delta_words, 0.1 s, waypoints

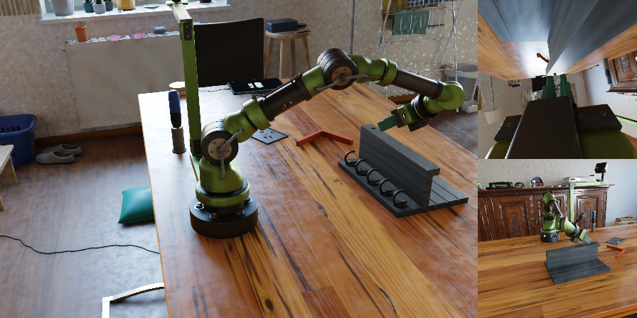R 385 537 1293, -49 59 64, -79 0 -61, 13. Camera 1447, -2 44 90, 100 4 0

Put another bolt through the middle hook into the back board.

R left 1 away 1 tipaway 0
